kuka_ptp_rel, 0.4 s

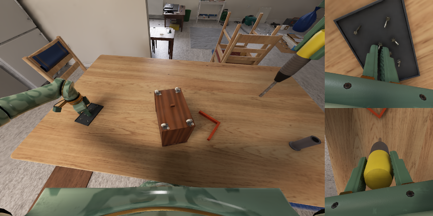R joints 141 64 -107 91 -120 140 -121, 447 -389 425, -1 9 -100, 99 13 0, 37. L joints 72 57 -85 72 -122 82 120, 513 444 17, 0 1 -100, 79 61 0, 6. Torso joints 300. Base. Head 0 54. Camera 155 0 565, 59 0 -81, 0 -100 0

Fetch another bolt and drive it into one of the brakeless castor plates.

R: PTP_REL {A1 -0.02, A2 -0.05, A3 0.00, A4 -0.05, A5 0.01, A6 -0.01, A7 0.00}
R: GRIP(0.0)
L: PTP_REL {A1 -0.15, A2 -0.08, A3 0.04, A4 0.01, A5 -0.05, A6 -0.11, A7 0.15}
L: GRIP(8.1)
